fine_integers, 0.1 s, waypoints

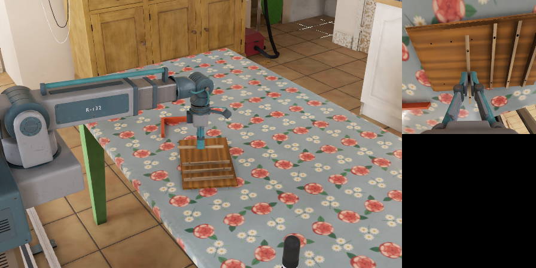R 604 -2 56, -1 1 -100, -49 -87 0, 5. Base. Camera -121 -1232 914, 44 75 -50, 86 -52 -2
60443,-215,5639,-30312,7990,145,486,0,0,0

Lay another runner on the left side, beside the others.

60965,-1985,3839,-30594,7214,104,0,8,16,0
